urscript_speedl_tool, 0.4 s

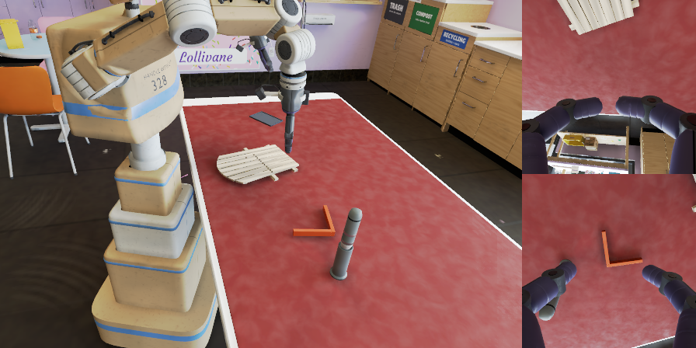R 99 420 797, 5 100 7, 11 -7 99, 64, tips 0 -40 146, 0 41 146. L 61 408 1311, 42 91 -4, -19 14 97, 11, tips 0 14 130, 0 -14 131. Base. Camera 758, 3 56 83, 100 -6 0

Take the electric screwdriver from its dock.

speedl(in_tool([0.002, 0.005, -0.003, 0.00, 0.00, 0.00]), a=5) # right
rq_move(125) # right
set_thumb([0.000, 0.000, 0.000]) # right
set_index([0.000, 0.000, 0.000]) # right
speedl(in_tool([0.001, 0.006, -0.001, 0.00, 0.00, 0.00]), a=5) # left
rq_move(232) # left
set_thumb([0.000, 0.000, 0.000]) # left
set_index([0.000, 0.000, 0.000]) # left
set_base([0.038, -0.079, 0.087])
